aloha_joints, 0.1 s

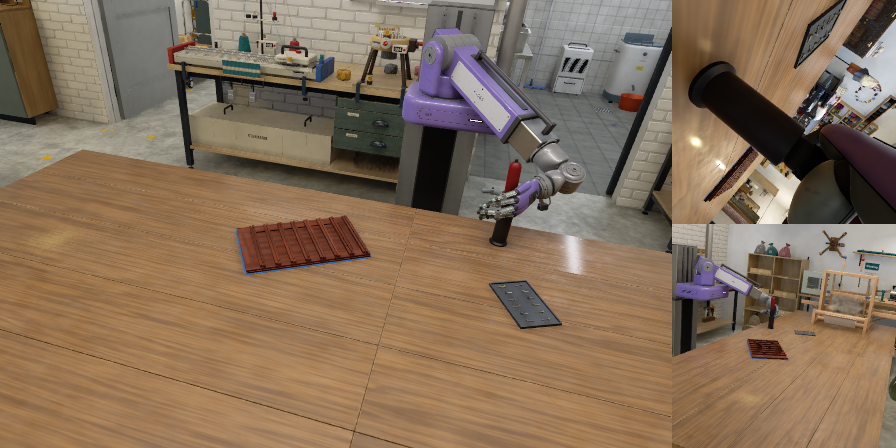R joints -45 67 68 -72 -96 24, 493 160 110, -9 -98 -17, 99 -6 -16, 93, tips 15 -10 122, 21 104 119, 4 105 123, -13 106 120, -28 101 99. Torso joints 655. Base. Camera 1623 38 663, -83 -20 -52, -27 96 5
[-0.794, 1.162, 0.068, -1.265, -1.679, 0.423, 1.00, 0.015, -0.010, 0.122, 0.021, 0.104, 0.119, 0.004, 0.105, 0.123, -0.013, 0.106, 0.120, -0.028, 0.101, 0.099, 0.655, 0.000, 0.000, 0.000]

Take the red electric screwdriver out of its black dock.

[-0.794, 1.161, 0.067, -1.264, -1.679, 0.425, 1.00, 0.015, -0.010, 0.122, 0.021, 0.103, 0.119, 0.004, 0.104, 0.123, -0.013, 0.106, 0.120, -0.028, 0.101, 0.099, 0.655, 0.000, 0.000, 0.000]
